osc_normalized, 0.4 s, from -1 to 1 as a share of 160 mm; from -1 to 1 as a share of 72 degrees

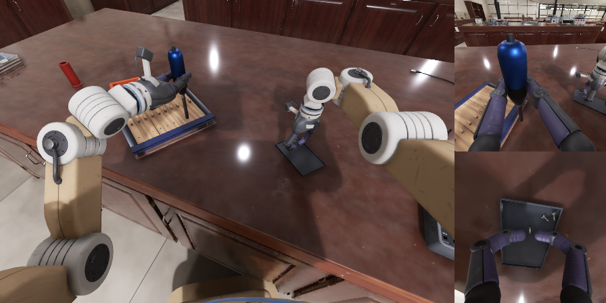R 522 -308 13, 0 0 -100, 43 -90 0, 14, tips 0 -15 130, 0 15 131. L 583 20 264, 77 -61 -21, -61 -79 5, 14, tips 0 -8 150, 0 -39 157. Base. Head -8 50. Camera 106 -12 535, 63 -9 -77, -14 -99 0

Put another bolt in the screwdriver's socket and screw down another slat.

[0.001, 0.004, -0.043, 0.001, 0.001, -0.007, 0.79, 0.000, 0.000, 0.000, 0.000, 0.000, 0.000, 0.000, 0.000, 0.000, 0.000, 0.000, 0.000, 0.99, 0.000, 0.000, 0.000, 0.000, 0.000, 0.000, 0.000, 0.000, 0.000, 0.000, 0.000]
